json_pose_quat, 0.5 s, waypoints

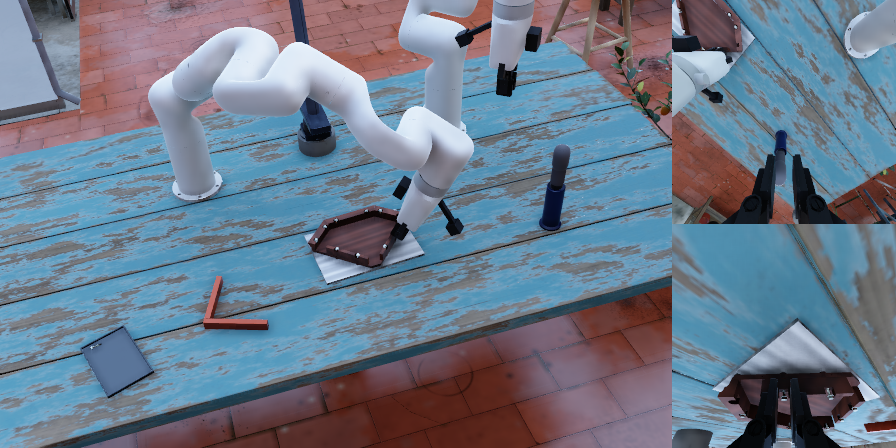R 437 86 54, -25 -33 -91, 76 -65 3, 12. L 390 328 338, 0 0 -100, -76 65 0, 17. Camera 1536 -289 1113, -73 15 -67, 27 96 -7
{"right": {"position": [0.437, 0.086, 0.054], "rotation": [0.100, 0.890, 0.405, -0.184], "gripper": 0.012}, "left": {"position": [0.390, 0.328, 0.338], "rotation": [0.003, -0.416, 0.909, 0.001], "gripper": 0.017}}

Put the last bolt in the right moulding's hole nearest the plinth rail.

{"right": {"position": [0.437, 0.087, 0.066]}}
